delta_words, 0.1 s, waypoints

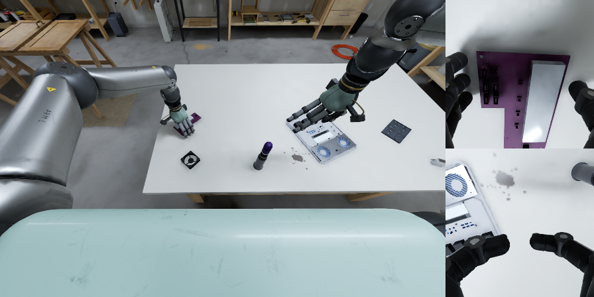R 335 407 337, 0 100 0, -98 0 -18, 18, tips 0 -19 129, 23 99 132, 0 17 130, -23 103 129. L -223 654 509, -2 100 1, -70 -2 71, 104, tips 0 62 145, 23 -60 147, 0 -60 147, -23 -60 147. Base. Head 0 60. Camera 676, 0 87 50, 100 0 0

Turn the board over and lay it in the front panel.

R right 0 open 1t500500500i500503497m500501500r500500500 L down 4 tipaway 0 close 1t500499500i500500500m500500500r500500500 B500501500 E500499
